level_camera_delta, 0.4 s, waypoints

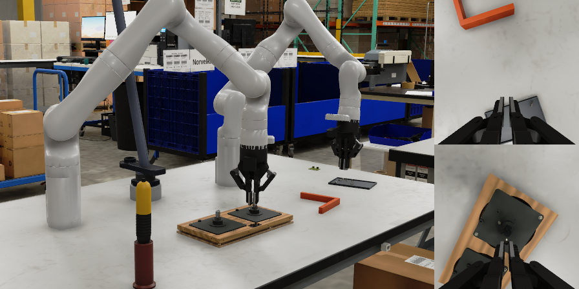R 100 433 1586, 0 100 1, 96 1 -27, 6. L 437 422 1990, -8 99 -14, -65 5 76, 8. Camera 1275, 0 18 98, 100 -1 0

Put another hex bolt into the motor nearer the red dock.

R501516500499500500494 L548534552514512491501
